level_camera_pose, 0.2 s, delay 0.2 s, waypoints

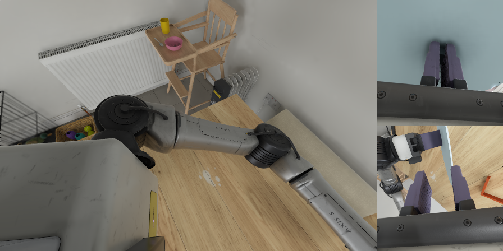R 304 304 -370, 20 83 52, -29 56 -77, 30. L 332 465 -247, -26 67 -70, 7 -71 -70, 7. Base. Camera 633, 0 87 50, 100 0 0
R576576157520583552471556423030 L583616188474567430507429430007 B500500500

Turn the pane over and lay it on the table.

R577578158520583552471556423030 L580623195480582446502446416000
